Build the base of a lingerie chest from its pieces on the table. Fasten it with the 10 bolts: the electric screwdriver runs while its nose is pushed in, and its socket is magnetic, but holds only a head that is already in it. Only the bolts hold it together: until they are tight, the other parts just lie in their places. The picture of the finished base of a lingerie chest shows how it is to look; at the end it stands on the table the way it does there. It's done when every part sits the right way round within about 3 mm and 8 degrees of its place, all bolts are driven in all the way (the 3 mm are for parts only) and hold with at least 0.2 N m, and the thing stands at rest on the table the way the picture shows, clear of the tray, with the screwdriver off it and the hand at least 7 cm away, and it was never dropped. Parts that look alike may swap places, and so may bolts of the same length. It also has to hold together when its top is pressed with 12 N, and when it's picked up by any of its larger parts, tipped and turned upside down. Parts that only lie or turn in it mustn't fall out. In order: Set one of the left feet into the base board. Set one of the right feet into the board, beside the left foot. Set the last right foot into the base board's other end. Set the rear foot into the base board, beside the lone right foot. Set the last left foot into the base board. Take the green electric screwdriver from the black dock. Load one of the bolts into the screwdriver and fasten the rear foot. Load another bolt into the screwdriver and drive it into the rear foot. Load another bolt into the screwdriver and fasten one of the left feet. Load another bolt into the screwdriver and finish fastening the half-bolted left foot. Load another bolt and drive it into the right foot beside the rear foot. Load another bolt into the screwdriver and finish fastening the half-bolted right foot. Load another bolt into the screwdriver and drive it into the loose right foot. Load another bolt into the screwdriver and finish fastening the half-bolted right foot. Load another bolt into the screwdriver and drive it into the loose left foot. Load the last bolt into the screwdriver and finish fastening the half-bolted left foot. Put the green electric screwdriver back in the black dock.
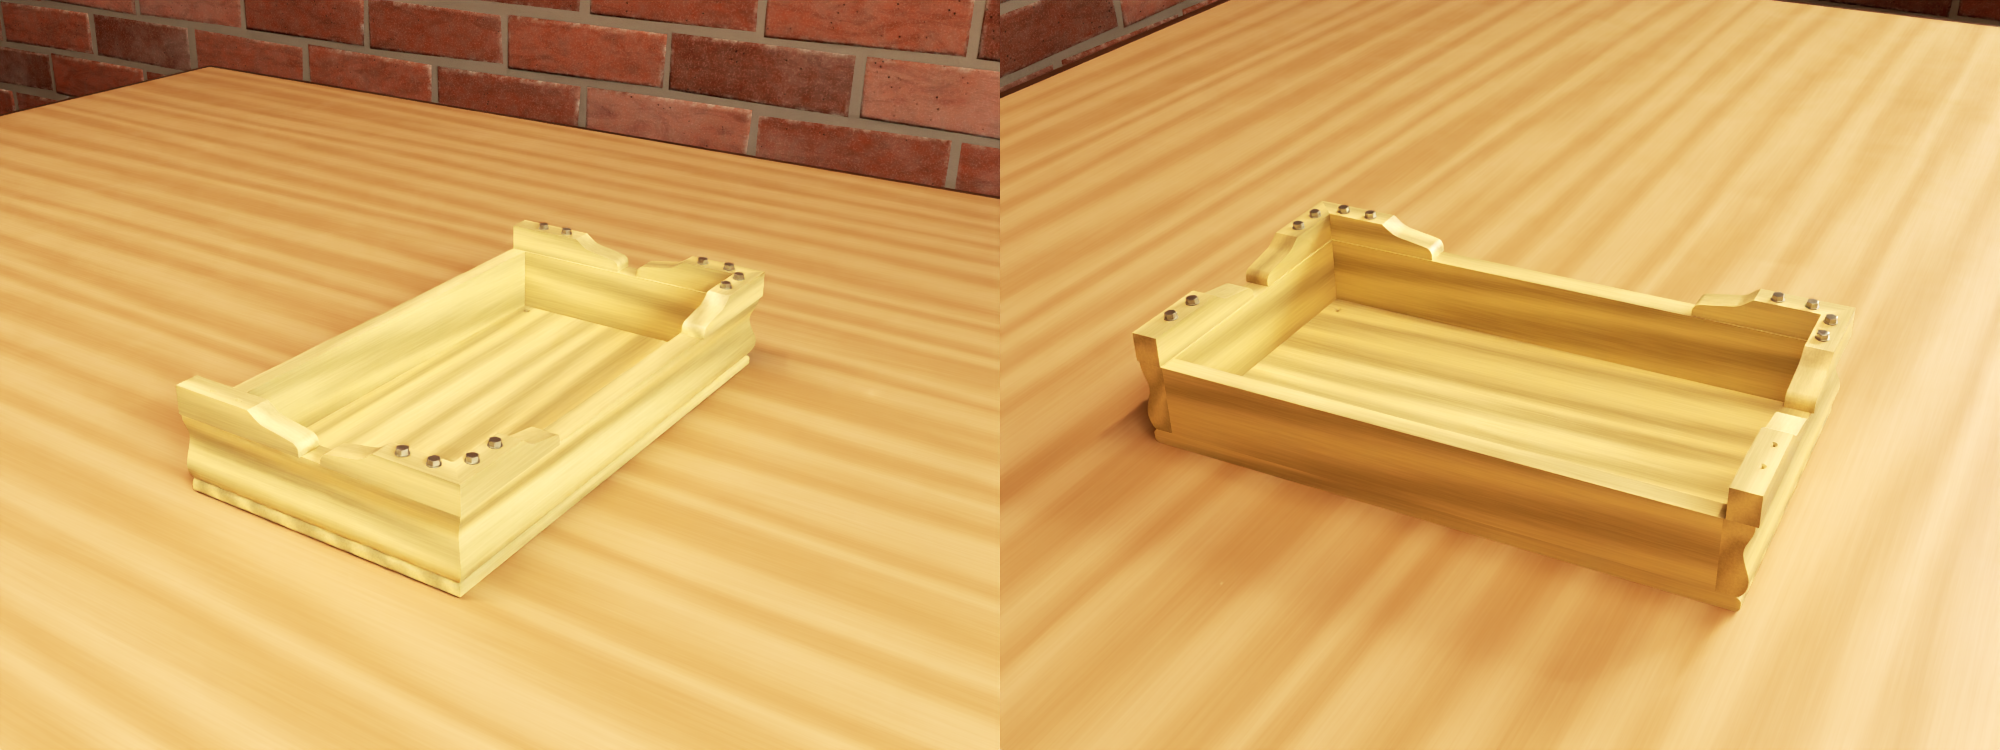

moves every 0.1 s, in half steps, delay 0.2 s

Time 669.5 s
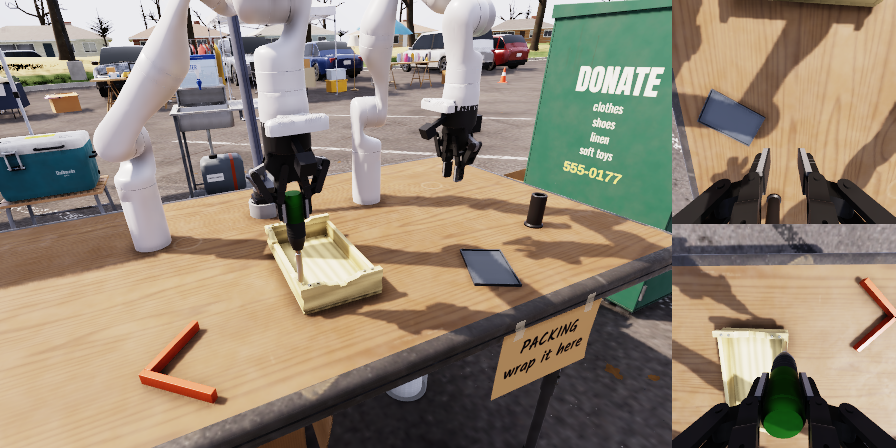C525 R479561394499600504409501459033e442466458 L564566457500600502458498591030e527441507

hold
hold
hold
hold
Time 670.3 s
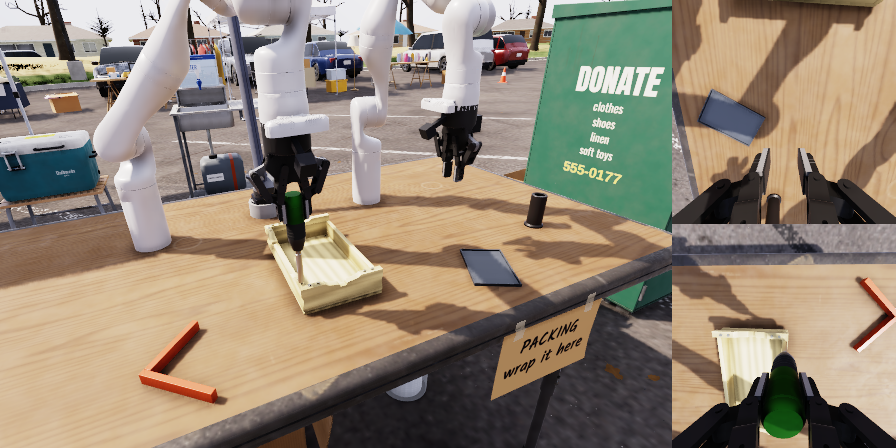C525 R479561394499600504409501459033e442466458 L564566457500600502458498591030e527441507

R497512503
hold
R497512503
hold
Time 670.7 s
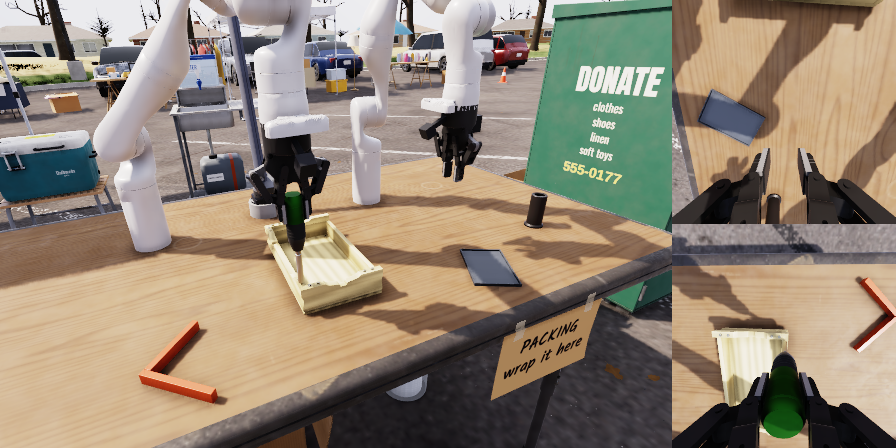C525 R479562394500600504409501459033e442466458 L564566457500600502458498591030e527441507

R499514502
hold
hold
R497512503
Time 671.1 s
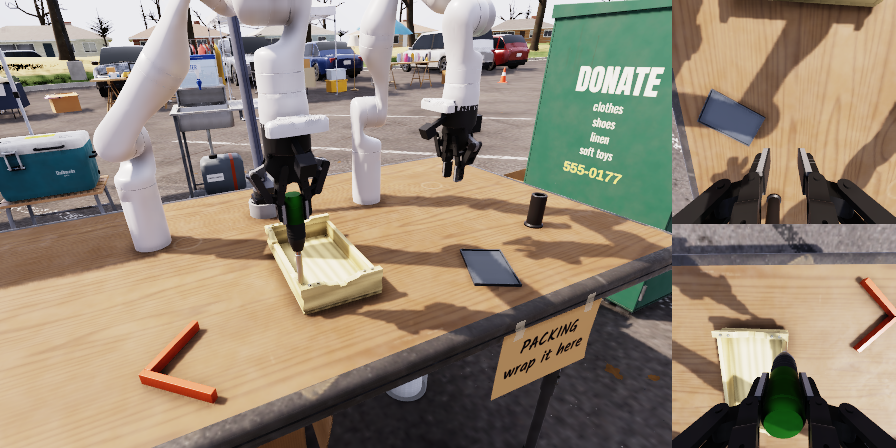C525 R479562394499600504409501459033e442466458 L564566457500600502458498591030e527441507

hold
R497512503
hold
hold
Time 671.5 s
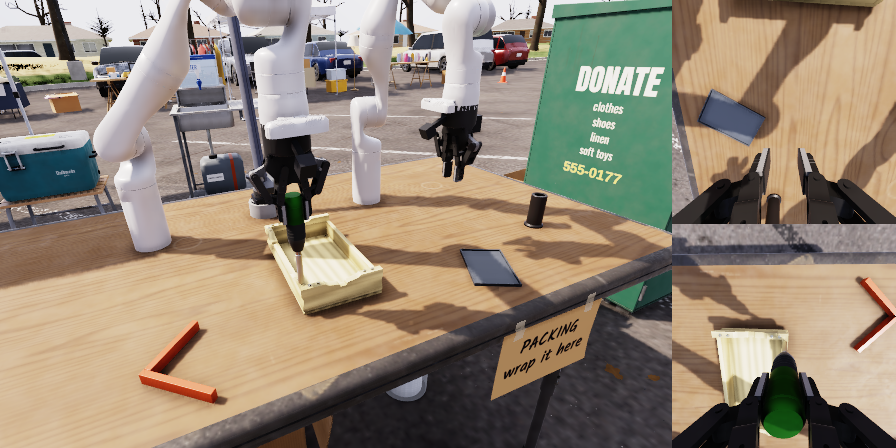C525 R479562394499600504409501459033e442466458 L564566457500600502458498591030e527441507

R497514503
hold
hold
hold
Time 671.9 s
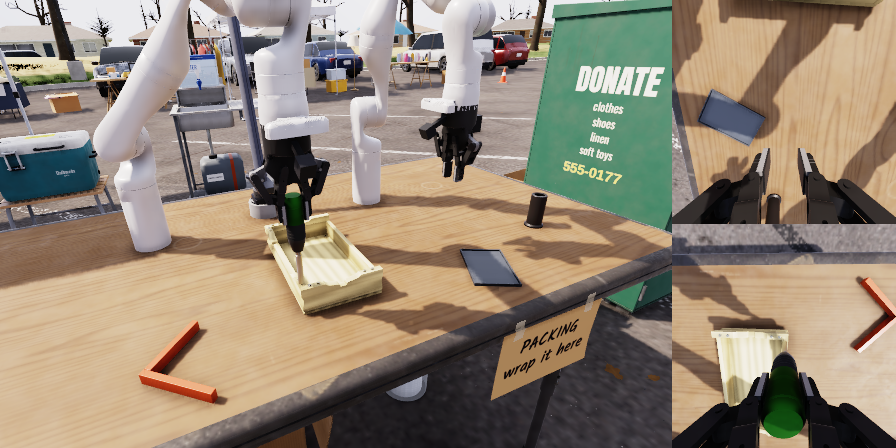C525 R479562394500600504409501459033e442466458 L564566457500600502458498591030e527441507

hold
hold
hold
R497514503
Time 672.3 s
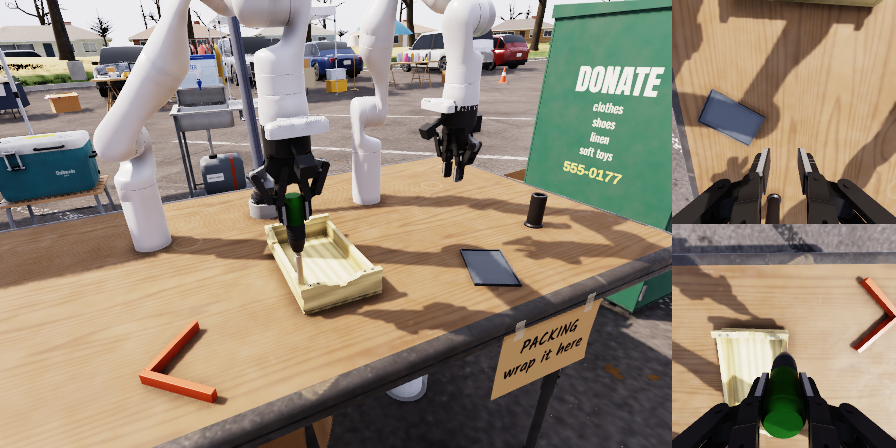C525 R479562394500600504409501459033e442466458 L564566457500600502458498591030e527441507

hold
hold
hold
hold
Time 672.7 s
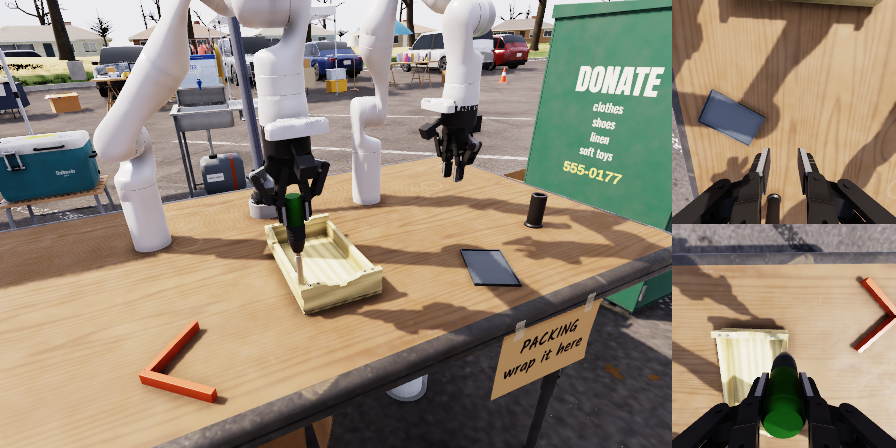C525 R479562394500600504409501459033e442466458 L564566457500600502458498591030e527441507

hold
R498514501
hold
hold
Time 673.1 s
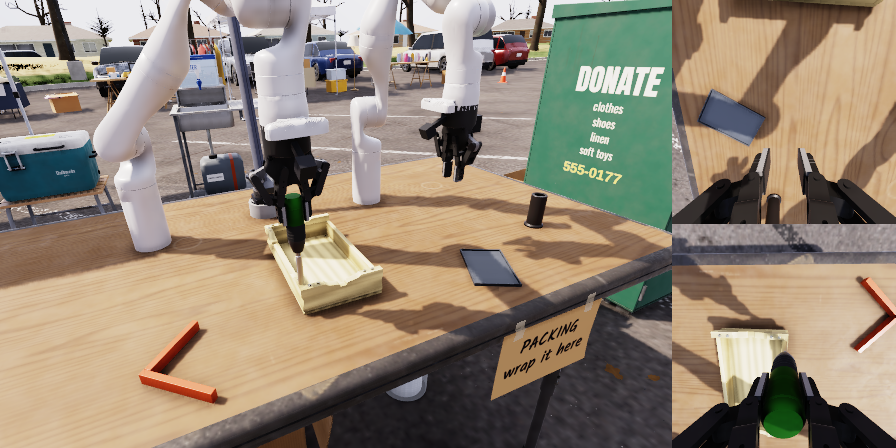C525 R479562394500600504409501459033e442466458 L564566457500600502458498591030e527441507

hold
hold
hold
R497514503
